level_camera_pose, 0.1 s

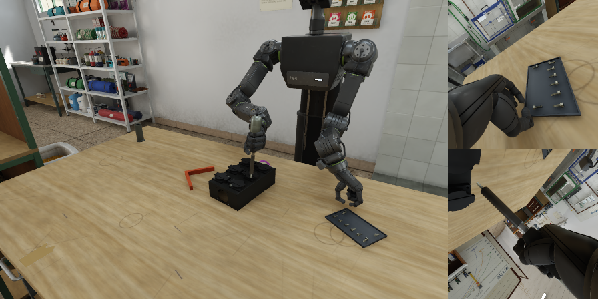R 43 353 776, -78 1 -62, 61 22 -76, 0, tips 31 55 85, 16 28 62, 5 26 63, -7 23 60, -18 23 59. L 378 551 714, -13 98 -16, -79 0 61, 4, tips 15 -28 90, 15 -52 91, 6 -37 63, -9 -34 55, -18 -33 50. Base. Camera 577, -2 42 91, 100 5 0
R511588444422501438561522424000t500500500i500500500m500500500r500500500l500500500 L594638429487598484421500561004t500500500i500500500m500500500r500500500l500500500 B500500500

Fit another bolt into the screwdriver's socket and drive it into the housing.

R509590440422493438558527423000t498503498i502509484m499512484r499514482l500511479 L595638429487598484421499561004t500499500i500501500
